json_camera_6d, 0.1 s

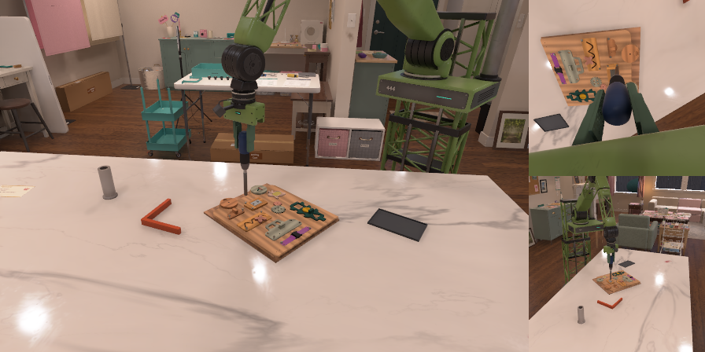R -58 -77 990, -1 90 44, -80 -27 53, 34. Base. Camera 593, 0 -89 -45
{"arm": {"position": [-0.058, -0.077, 0.990], "rotation": [-0.595, 0.350, -0.724, -0.804, -0.273, 0.529], "gripper": 0.034}, "base": [0.000, 0.000, 0.000]}

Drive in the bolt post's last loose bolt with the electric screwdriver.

{"arm": {"position": [-0.058, -0.071, 0.992], "rotation": [-0.595, 0.350, -0.724, -0.804, -0.273, 0.529], "gripper": 0.024}, "base": [0.000, 0.000, 0.000]}
